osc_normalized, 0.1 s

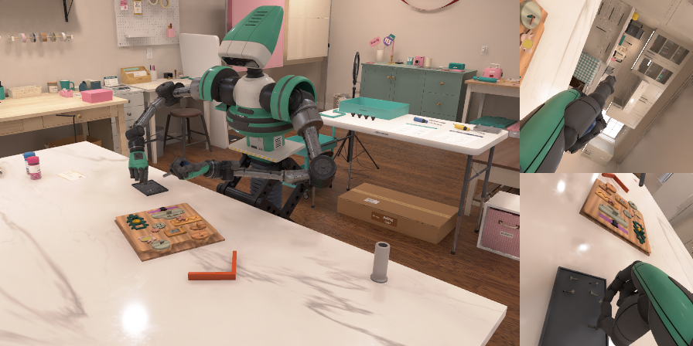R 424 -263 28, 0 4 -100, 50 87 4, 0, tips 18 39 106, 19 52 108, 7 44 65, -10 42 58, -21 41 53. L 552 109 271, 54 -40 74, -83 -14 54, 0, tips 66 -95 79, 22 -38 75, 5 -37 74, -11 -31 69, -28 -40 72. Base. Camera 1405 1267 713, -70 -63 -34, -68 74 2

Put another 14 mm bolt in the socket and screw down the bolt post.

[0.025, 0.048, 0.019, 0.075, 0.021, -0.064, 1.00, 0.000, 0.000, 0.000, 0.000, 0.000, 0.000, 0.000, 0.000, 0.000, 0.000, 0.000, 0.000, 0.000, 0.000, 0.000, 0.000, 0.000, 0.000, 0.000, 0.000, 0.000, 1.00, 0.000, 0.000, 0.000, 0.000, 0.000, 0.000, 0.000, 0.000, 0.000, 0.000, 0.000, 0.000, 0.000, 0.000, 0.000, 0.000, 0.000, 0.000]
